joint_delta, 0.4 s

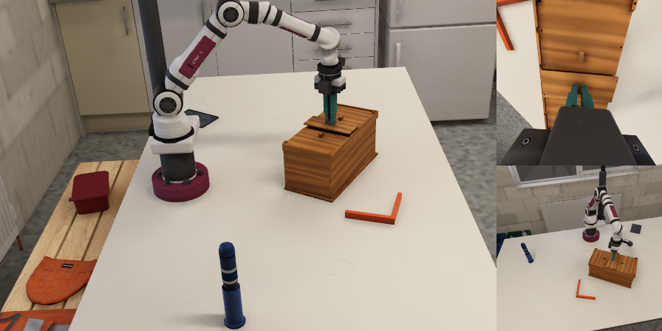R joints -7 34 83 -20 73 108, 453 60 173, 0 0 -100, -86 52 0, 7. Camera 363 -1603 975, -8 87 -49, 100 5 -8

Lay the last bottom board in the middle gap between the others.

R500510505506481502494
